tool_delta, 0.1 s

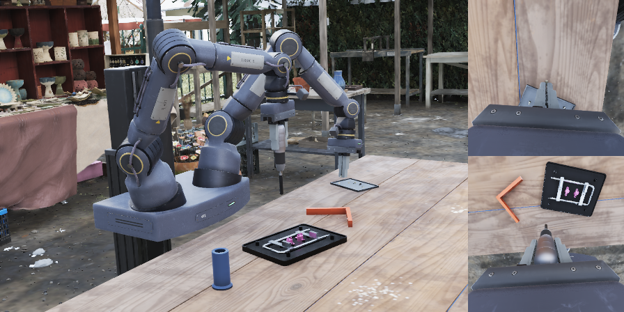R 110 337 1699, 0 100 -1, -58 -1 -81, 35. L 346 521 2039, -10 98 -16, -76 3 65, 2. Base. Camera 583, -1 21 98, 100 6 0

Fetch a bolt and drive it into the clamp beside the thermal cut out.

R500500499500500500465 L551495510503518497498 B500500500
